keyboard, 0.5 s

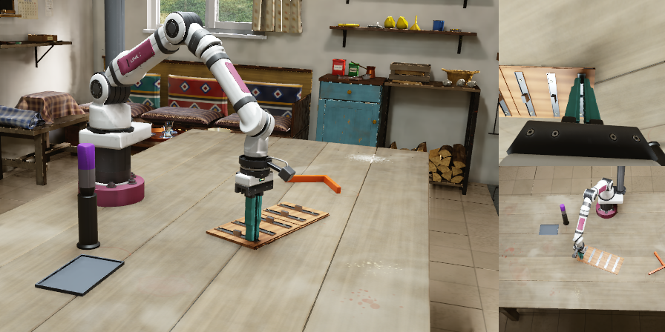R 26 458 1203, 0 100 0, -67 1 -74, 5. Camera 1242, 1 25 97, 100 -4 0

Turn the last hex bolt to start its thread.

> x5
